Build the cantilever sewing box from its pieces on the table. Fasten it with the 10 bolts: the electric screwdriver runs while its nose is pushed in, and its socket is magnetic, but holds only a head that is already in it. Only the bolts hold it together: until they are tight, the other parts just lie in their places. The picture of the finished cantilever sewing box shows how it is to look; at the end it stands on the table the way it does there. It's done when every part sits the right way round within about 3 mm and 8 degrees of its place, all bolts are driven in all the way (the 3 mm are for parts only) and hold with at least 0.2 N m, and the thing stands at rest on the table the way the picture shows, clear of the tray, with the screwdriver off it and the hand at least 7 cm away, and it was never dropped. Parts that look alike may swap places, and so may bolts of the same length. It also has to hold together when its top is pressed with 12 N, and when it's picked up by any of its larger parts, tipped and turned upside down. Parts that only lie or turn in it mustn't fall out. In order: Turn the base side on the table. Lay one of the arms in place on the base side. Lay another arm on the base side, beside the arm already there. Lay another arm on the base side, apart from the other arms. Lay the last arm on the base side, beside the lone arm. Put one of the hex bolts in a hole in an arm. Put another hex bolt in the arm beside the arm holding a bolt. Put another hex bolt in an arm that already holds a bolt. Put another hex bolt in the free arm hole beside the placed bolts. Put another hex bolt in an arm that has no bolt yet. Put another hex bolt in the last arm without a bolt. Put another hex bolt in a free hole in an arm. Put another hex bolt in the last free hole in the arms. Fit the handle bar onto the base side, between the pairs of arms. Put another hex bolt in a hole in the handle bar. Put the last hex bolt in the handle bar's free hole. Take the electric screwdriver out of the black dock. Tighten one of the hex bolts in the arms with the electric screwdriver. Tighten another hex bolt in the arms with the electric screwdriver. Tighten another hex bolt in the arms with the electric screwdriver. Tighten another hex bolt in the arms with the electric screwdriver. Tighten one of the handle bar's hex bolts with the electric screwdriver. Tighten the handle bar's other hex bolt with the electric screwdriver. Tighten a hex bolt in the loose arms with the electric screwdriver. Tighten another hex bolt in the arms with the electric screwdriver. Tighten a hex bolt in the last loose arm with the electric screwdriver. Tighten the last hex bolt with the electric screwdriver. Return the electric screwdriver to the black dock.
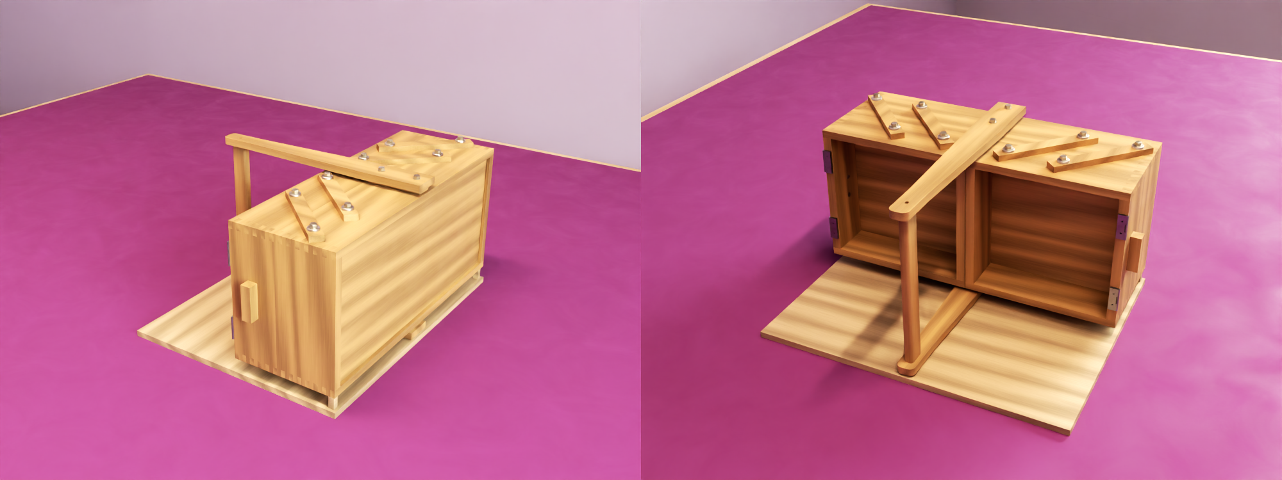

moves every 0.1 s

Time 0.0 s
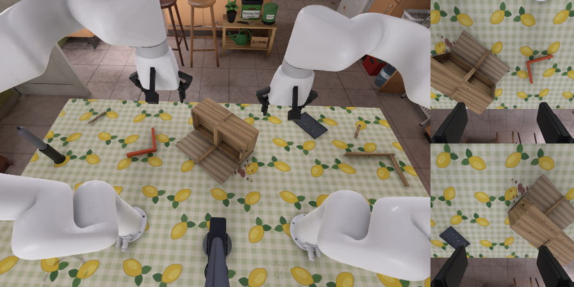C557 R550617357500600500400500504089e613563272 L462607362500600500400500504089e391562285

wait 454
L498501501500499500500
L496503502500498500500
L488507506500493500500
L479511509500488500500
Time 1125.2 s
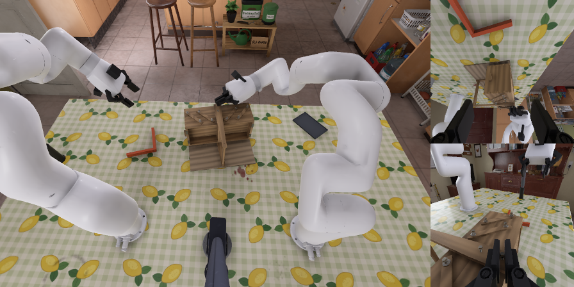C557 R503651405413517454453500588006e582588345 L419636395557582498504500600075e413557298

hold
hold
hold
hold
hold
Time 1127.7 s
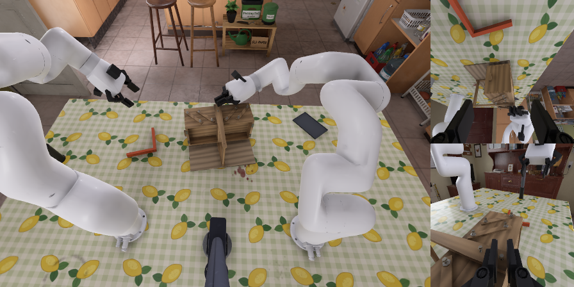C557 R503651405413517454453500588012e582588345 L419636395557582498504500600075e413557298

hold
hold
hold
hold
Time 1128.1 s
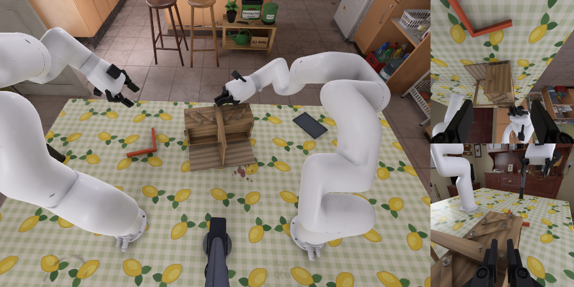C557 R503651405413517454453500588012e582588345 L419636395557582498504500600075e413557298

hold
hold
hold
hold
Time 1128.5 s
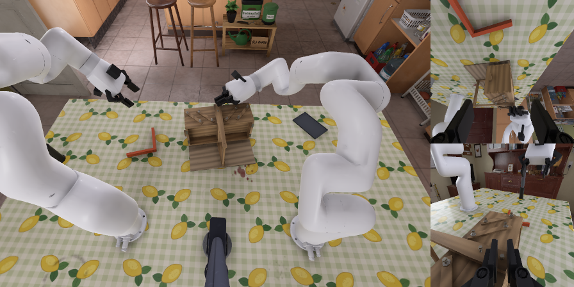C557 R503651405413517454453500588012e582588345 L419636395557582498504500600075e413557298

hold
hold
hold
hold
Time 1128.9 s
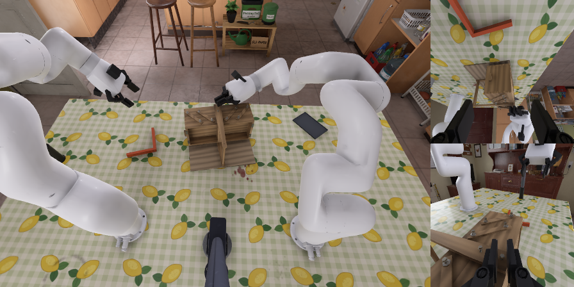C557 R503651405413517454453500588012e582588345 L419636395557582498504500600075e413557298

hold
hold
hold
hold
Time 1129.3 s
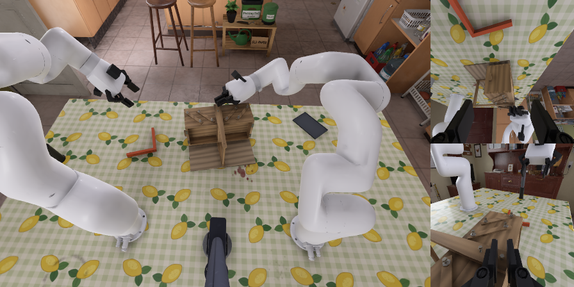C557 R503651405413517454453500588012e582588345 L419636395557582498504500600075e413557298

hold
hold
hold
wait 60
R501498500 L497499499500501500500
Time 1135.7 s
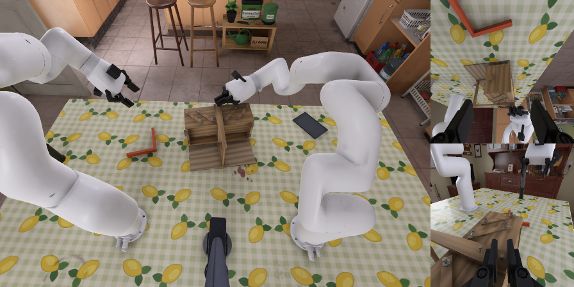C557 R503651405413517454453500588012e582588345 L419636395557582497505500600075e413557298

R504494500499501499500 L492498498501502501500
R511489500495502496500 L481498495502506503500
R518484500490504491500 L471497491503510504500
R525484499482507484500 L460495488504514505500
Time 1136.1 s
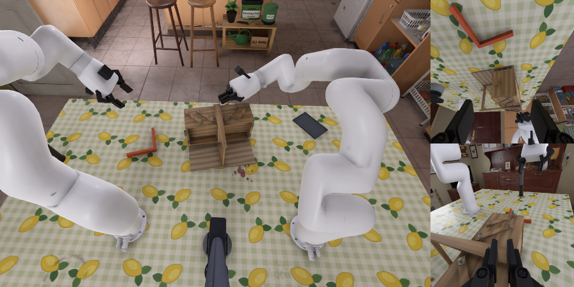C557 R508646405413520456458513590012e583585342 L410635393553585495515497599075e413557299

R529484497475511479500 L453492486505516505485
R533489494470514476500 L448493485504517506500
R536492493468516474540 L446494484503518506500
R536494492468518474540 L447494484503519506500
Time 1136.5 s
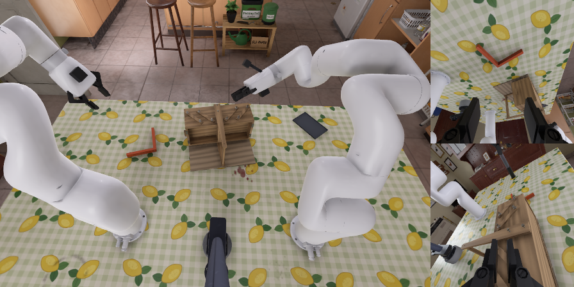C557 R522642402414533463489560579014e585575332 L389632386544589488539493592060e412557302

R534494492469519476540 L447493485503518505500
R534496492468521476540 L446494485502518505500
R534497493469522477540 L448495485501518505500
R534497492469523478539 L449495484501519504500
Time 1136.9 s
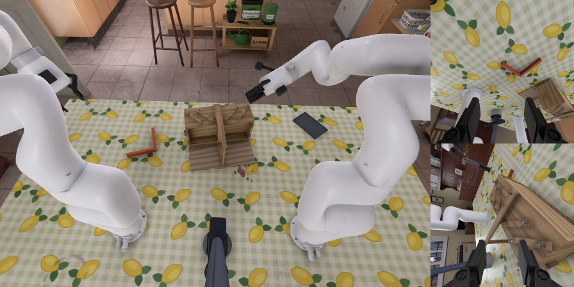C557 R534640399416546470528584547045e586567322 L370630381535592482559493580060e412559310

R536497493470525479500 L449494483501519504500
R536497491470527480500 L447493482501519504500
R536497491471528481500 L448492485501519504500
R535497491471529482500 L448493484500518503500
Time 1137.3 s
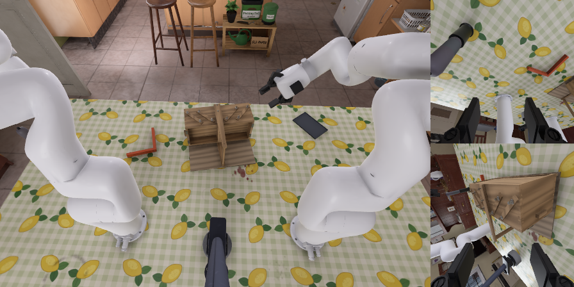C557 R551639395422559480562577485075e586562312 L345626373523594475581495558060e409562318

R534499491472530483500 L449496484499518503500
R534498492473532484500 L450502484499518503500e489511519
R534498493474533485500 L457508487499517503500
R536497493475534486500 L466515490499514502500
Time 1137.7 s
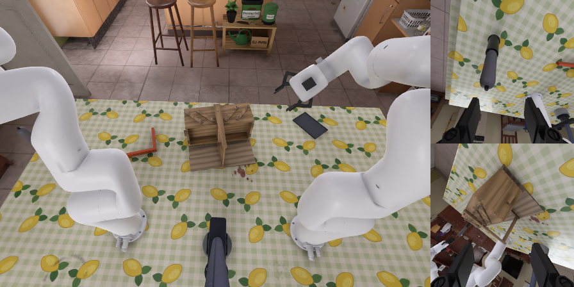C557 R566638392430570490556546431075e587559302 L326628367513594469593499536060e404567326

R535496494476534488500 L477517494499509502500
R537497494476536488500 L488516498499505501500
R534497494478535489500 L496509499
R528498493482532491500
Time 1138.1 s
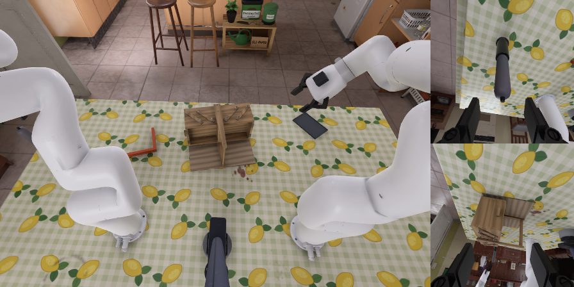C557 R579637390438578498522515403075e587557294 L321633366510594468595500530060e402568328

R522498495487525494500
R514499497492516496500
R508500499495508498500
hold
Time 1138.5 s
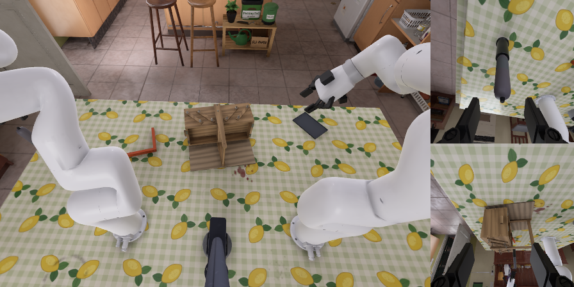C557 R586637388443582502496500400075e587557290 L321633366510594468595500530060e403568328

hold
hold
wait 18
L500501500500501500490
L500503499
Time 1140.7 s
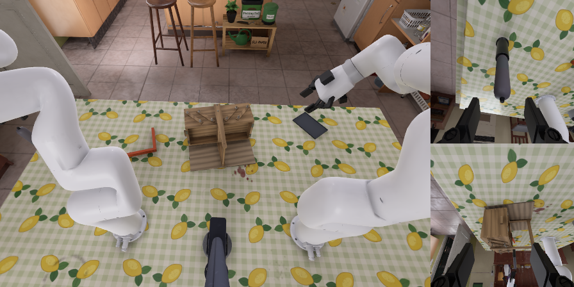C557 R586637388443582502496500400075e587557290 L321633366510594468595500530060e403568328

L501507498
L501513496
L502519493
L503526491
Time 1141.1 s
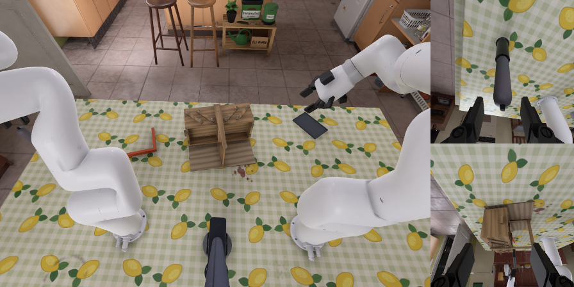C557 R586637388443582502496500400075e587557290 L321638364510594467596500530050e403567327

L503528491
L502526491
L502519492
L502513495
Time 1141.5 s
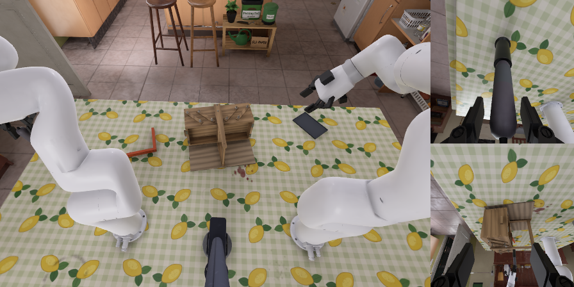C557 R586637388443582502496500400075e587557290 L322648361510594467596500530050e404566326

L502508498
L501505500
hold
L500501500
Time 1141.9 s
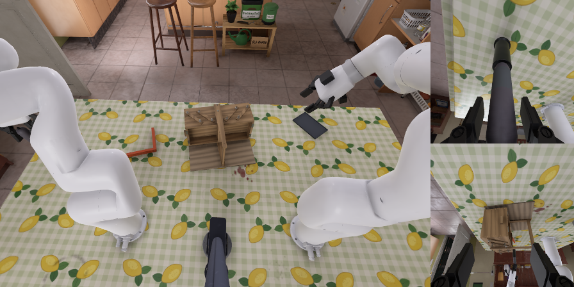C557 R586637388443582502496500400075e587557290 L323651360510594468596500529050e405566325

L500500500500500500460
L500500500500500500460
L500500500500500500460
hold
